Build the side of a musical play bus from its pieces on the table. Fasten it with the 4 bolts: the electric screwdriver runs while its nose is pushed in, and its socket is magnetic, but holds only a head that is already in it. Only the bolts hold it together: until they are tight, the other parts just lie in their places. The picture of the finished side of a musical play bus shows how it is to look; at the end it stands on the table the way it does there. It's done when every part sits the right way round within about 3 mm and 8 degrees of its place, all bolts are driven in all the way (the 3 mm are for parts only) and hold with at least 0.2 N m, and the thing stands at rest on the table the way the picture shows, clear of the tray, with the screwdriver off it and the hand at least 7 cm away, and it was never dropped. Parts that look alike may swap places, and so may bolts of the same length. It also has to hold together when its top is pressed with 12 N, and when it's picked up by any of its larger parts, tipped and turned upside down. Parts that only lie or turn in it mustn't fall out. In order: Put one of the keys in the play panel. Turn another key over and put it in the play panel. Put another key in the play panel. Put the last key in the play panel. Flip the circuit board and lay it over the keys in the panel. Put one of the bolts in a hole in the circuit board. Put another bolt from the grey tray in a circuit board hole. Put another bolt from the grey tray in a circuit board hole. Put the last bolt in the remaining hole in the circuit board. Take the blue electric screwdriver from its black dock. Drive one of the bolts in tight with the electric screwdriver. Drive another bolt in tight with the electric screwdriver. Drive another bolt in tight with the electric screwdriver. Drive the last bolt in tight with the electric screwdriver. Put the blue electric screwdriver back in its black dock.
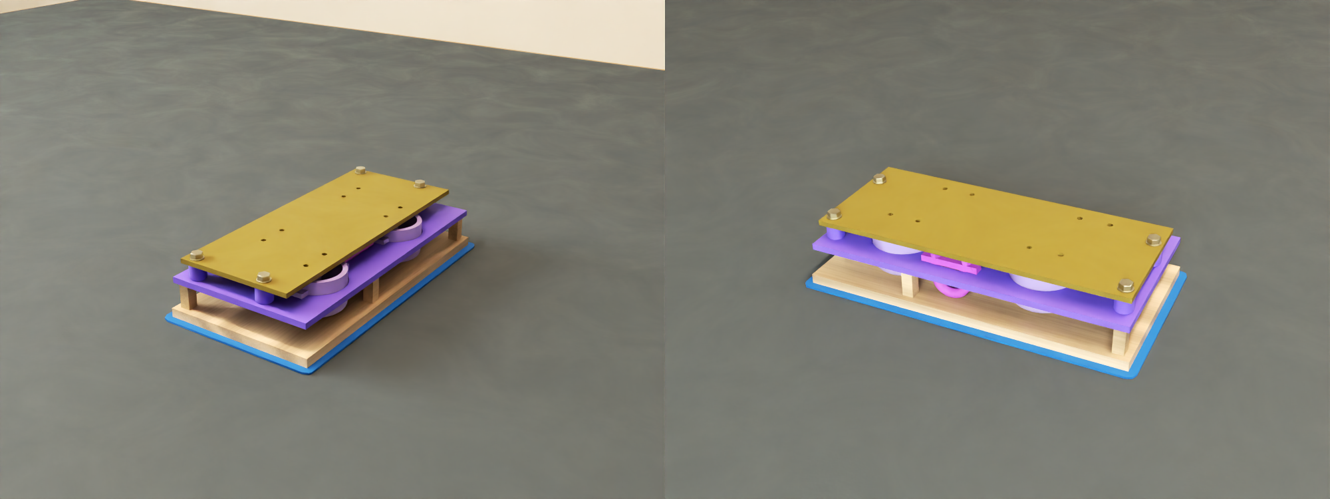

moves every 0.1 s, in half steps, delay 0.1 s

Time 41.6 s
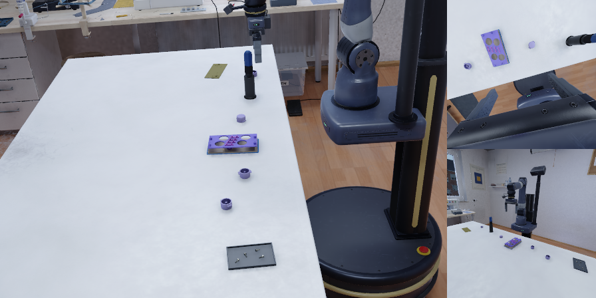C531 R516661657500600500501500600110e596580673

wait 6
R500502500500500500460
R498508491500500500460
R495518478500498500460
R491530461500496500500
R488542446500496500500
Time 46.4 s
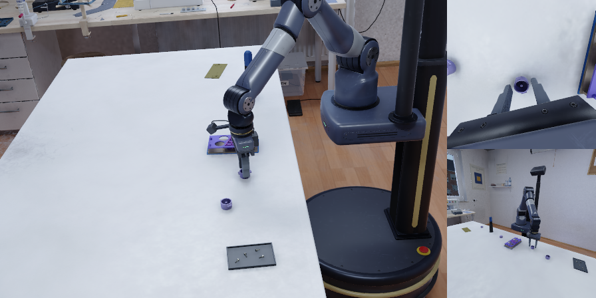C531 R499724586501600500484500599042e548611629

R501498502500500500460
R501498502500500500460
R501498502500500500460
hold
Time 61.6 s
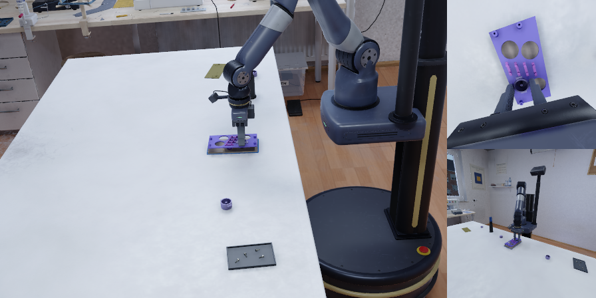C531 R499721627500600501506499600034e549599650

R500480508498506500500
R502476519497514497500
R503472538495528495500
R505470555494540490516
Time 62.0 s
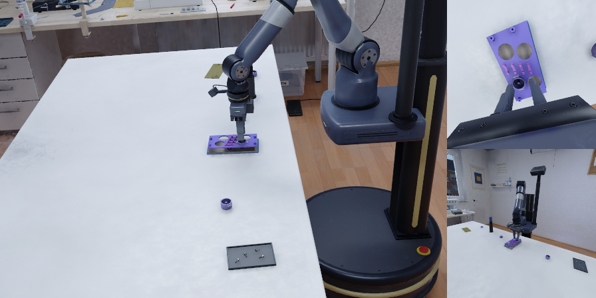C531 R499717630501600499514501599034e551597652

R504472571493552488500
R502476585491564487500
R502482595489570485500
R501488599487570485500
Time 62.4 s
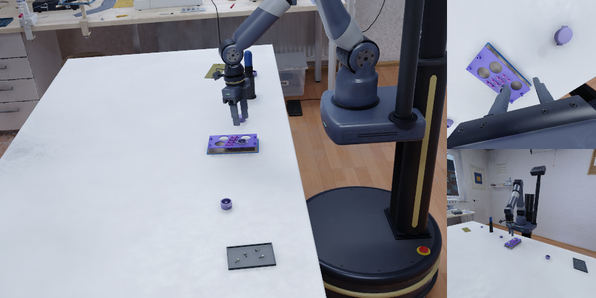C531 R499711646508599490554504584050e553593662

R500496597487570487500
R501502593487570487500
R501508582489562487500
R499512572490552489500
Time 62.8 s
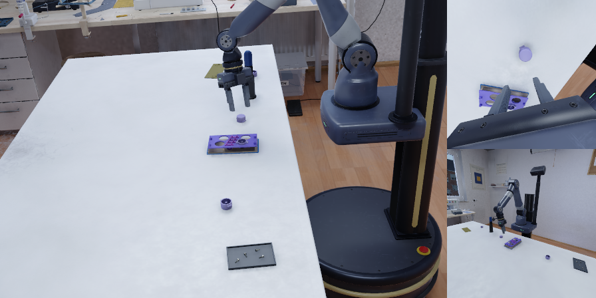C531 R499711666509596475589503545050e552593676

R500512553492540492500
R501510537495526495500
R502506519499512498500
hold
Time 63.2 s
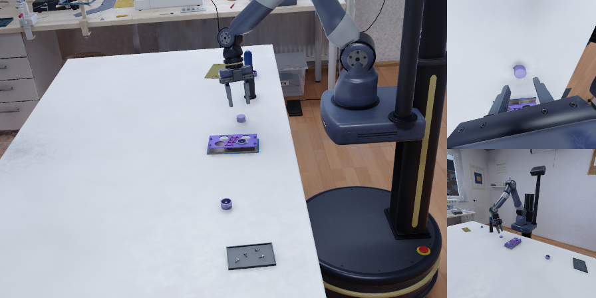C531 R499713677507594467598499520050e550595684

hold
hold
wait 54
R502496500
R502492500
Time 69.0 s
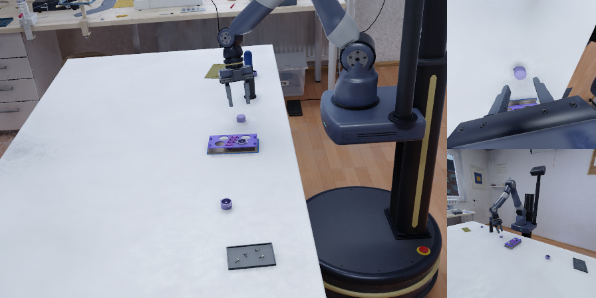C531 R499713677507594468598499519050e550595684

R502488500
R502478500498502500500
R502464500494502499500
R504446501490504500500
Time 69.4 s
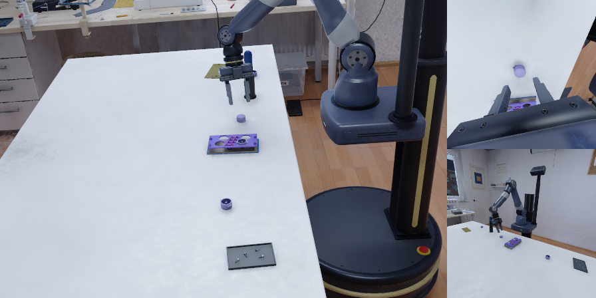C531 R499711677507594467598499519050e552594684

R506432499486506499496
R507416496482510498500
R507402496478512497500
R507400496474516496500
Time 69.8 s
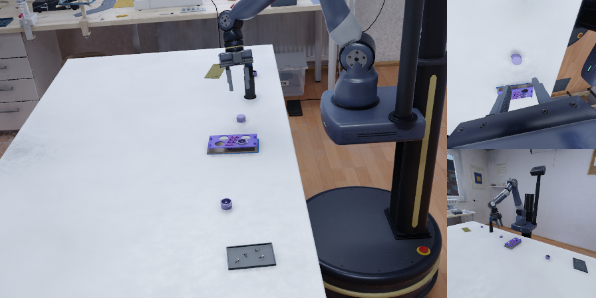C531 R500696676506590457599500514046e560590684

R505406495470520497500
R503424495463526499500
R503448497458534502500
R502482499457540506500
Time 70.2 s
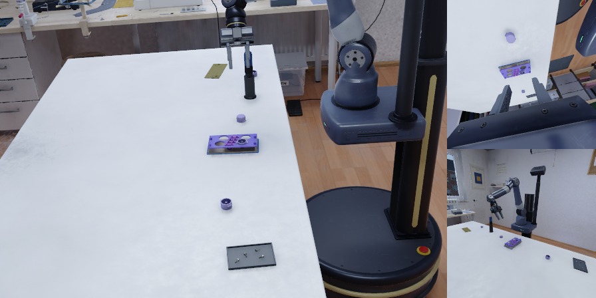C531 R501676675499579438600500499046e569586685

R501510502461544509500
R501538502467542509500
R501562502473540508500
R499580504480534506500
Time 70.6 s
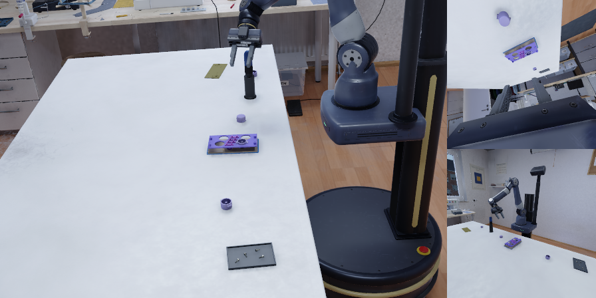C531 R501676675476560423596501471046e571586690

R501590506486528505500
R501596506491524504500
R501596506493522504500
R501590504495520503500
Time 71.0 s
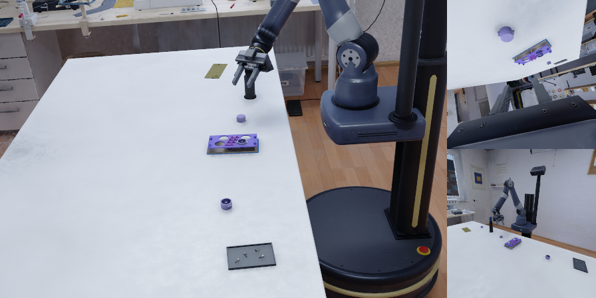C531 R501694676455547424586500449046e559594700

R501578502497518503500
R502556500498512501500
R502538500498508500500
R502518500500504500500
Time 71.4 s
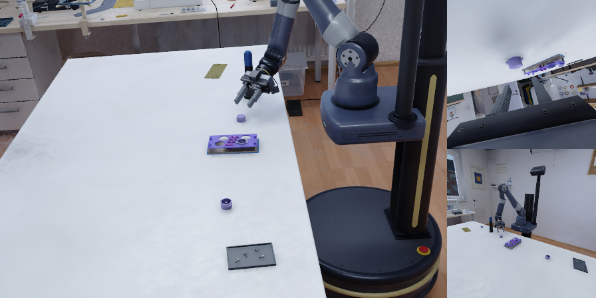C531 R501713677443543430578500437046e547606710

R502506500
hold
hold
hold
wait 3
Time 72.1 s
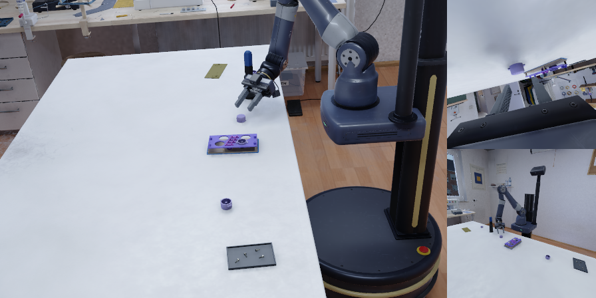C531 R501716677442543431576500435046e545608711

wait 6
R500500500
R499506498
R495512495
R494520492
R494526492
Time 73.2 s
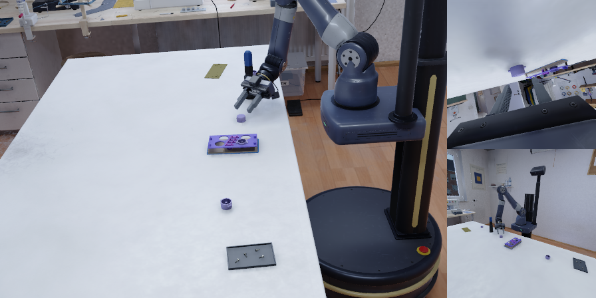C531 R500718676442543431576500435046e544609711

R494524492
R497518493
R499512498
R498508500
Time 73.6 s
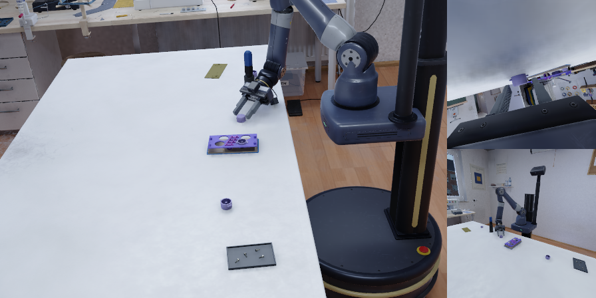C531 R499723675442543431576499435046e540613712

hold
R500500498
R502500500500500500460
R502500500500500500460
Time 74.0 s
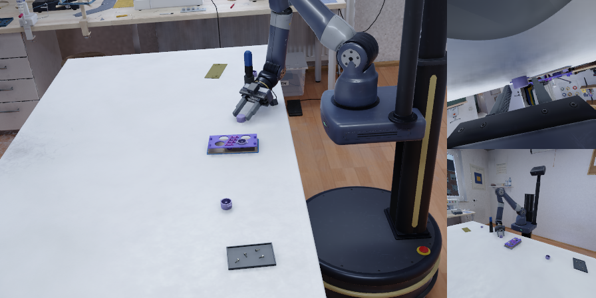C531 R499724675442543431576500435045e539615712

R500498500500500500460
hold
hold
R502500500
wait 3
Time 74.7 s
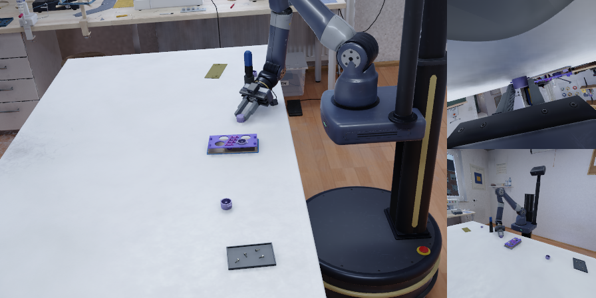C531 R499724675442543431576500435030e539615712

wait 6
R500498500
R500496500
R500494500
R502490499
R502480499505498505500
R500466498511492513500
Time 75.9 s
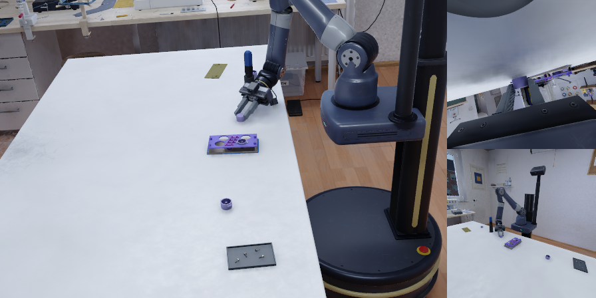C531 R499723675442543431576499435030e539613711

R499448496523482526500
R501430494534472537500
R500418490544464549500
R499414487552456560500
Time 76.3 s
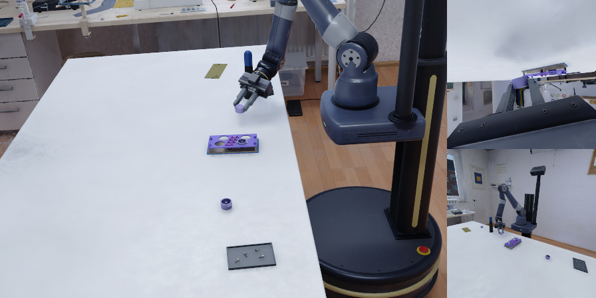C531 R499712674443544431582524447030e547603706

R499424485558450565500
R499440485560448568500
R499462487558448569500
R498482489558448569500
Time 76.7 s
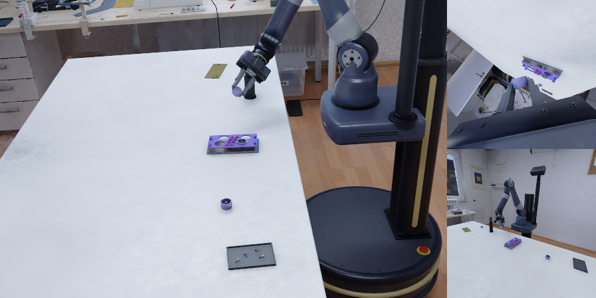C531 R498696671446547430568574498030e561591695

R498494489557446571500
R499500487558444569500
R499508487556444569500
R500520490552446566500
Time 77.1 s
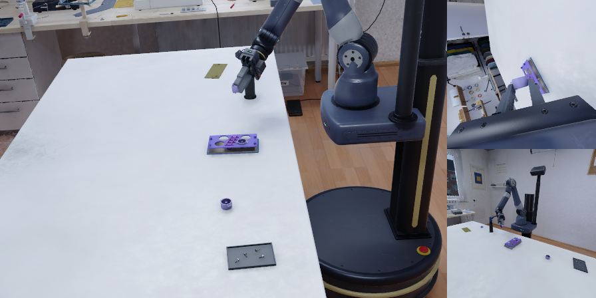C531 R498694668449550430513585551030e563590692

R500536492551448563500
R498554489549450561500
R498570489546452558500
R500582492542454555500
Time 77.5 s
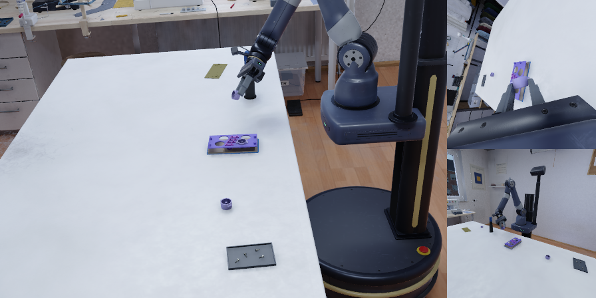C531 R498702666452553430453552572030e557593693

R501580494538458548500
R501570496530466538500
R501554496520476527500
R500536498510488517500
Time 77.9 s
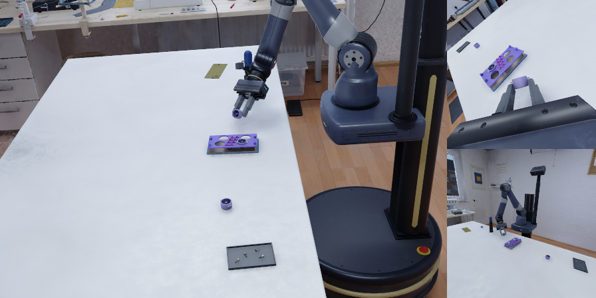C531 R497717665454555430423514562030e542604698

R500520498506494508500
R502510500
R502504500
hold
